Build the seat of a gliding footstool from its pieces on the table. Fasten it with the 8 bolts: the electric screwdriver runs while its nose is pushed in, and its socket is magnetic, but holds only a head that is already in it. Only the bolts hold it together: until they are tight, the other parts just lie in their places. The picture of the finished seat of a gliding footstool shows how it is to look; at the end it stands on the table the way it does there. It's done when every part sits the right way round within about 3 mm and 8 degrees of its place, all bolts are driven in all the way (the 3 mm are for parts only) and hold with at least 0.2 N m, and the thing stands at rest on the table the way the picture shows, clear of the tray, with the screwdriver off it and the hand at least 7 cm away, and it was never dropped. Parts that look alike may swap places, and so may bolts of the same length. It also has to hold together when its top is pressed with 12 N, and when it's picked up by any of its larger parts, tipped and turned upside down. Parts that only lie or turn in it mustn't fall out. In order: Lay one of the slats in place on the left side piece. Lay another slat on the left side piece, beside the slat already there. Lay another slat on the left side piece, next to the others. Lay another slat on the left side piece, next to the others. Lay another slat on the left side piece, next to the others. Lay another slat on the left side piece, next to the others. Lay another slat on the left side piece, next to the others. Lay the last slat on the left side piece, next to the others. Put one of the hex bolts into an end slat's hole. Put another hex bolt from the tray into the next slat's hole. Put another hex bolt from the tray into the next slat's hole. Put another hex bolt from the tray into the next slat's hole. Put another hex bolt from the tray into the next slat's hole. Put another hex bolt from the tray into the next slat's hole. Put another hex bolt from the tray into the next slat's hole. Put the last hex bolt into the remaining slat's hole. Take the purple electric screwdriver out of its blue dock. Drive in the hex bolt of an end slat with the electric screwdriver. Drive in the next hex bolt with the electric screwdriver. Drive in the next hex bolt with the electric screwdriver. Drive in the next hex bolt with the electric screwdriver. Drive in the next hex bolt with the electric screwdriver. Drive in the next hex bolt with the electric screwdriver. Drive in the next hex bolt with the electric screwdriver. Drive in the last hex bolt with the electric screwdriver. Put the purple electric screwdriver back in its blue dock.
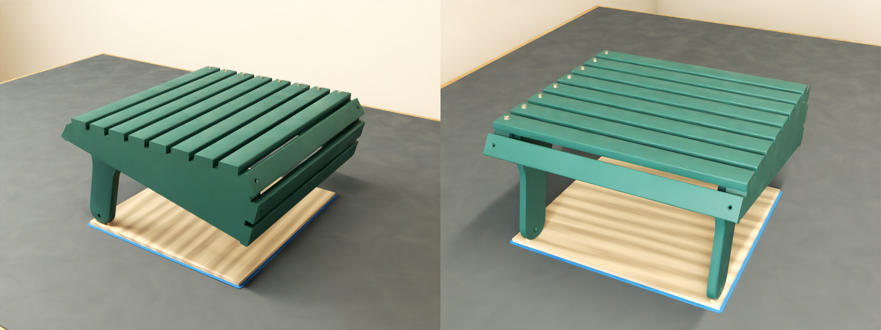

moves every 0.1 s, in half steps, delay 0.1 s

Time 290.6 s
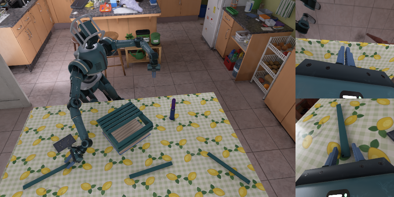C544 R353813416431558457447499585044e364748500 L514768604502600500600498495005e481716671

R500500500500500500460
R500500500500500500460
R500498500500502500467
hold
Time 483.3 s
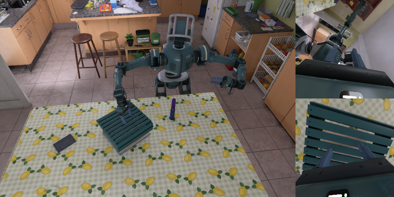C544 R462765478519595477453488412080e445717567 L622729542402493518500407464046e698735604

R450512513499552479500
R461516509500540484500
R472520506500528490500
R485514501499514496500
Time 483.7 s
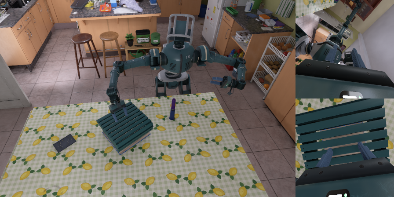C544 R451767480523592468423497436080e441719575 L622729542402492518500407464046e698735604

hold
R500500500500500500500
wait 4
B500499500
B500497500
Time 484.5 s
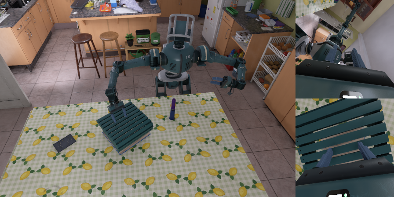C544 R449769480523592467419499441080e440719576 L622729542402492518500407464046e698735604

L500500500 B500494500
B500491500
B500488500
B500485500
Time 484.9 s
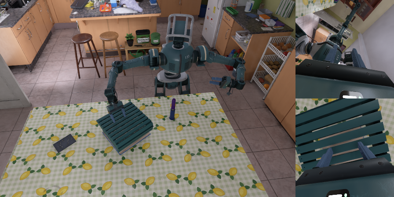C544 R447768480523592467419499441080e438719576 L620729542402492518500407464046e696735604

B500482500
B500480499
B500478499
B500476500
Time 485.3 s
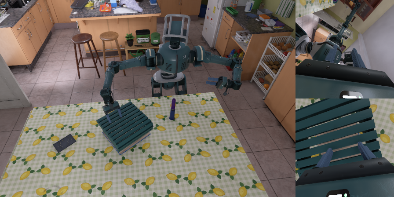C544 R439769480523592467419499441080e430719575 L612729541402492518500407464046e688735603

B500473500
B500471500
B500470499
B500468499
